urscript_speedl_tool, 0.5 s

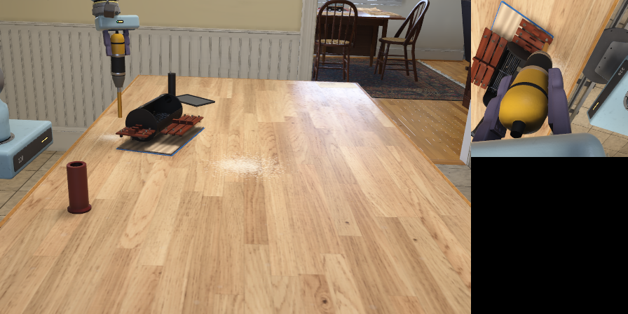R -309 224 1386, 13 96 -23, -87 0 -50, 36. Base. Camera 488, 1 34 94, 100 -3 0

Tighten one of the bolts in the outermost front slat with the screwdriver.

speedl(in_tool([0.007, -0.012, 0.056, -0.06, -0.07, -0.02]), a=5)
rq_move(255)
set_base([0.000, 0.000, 0.000])
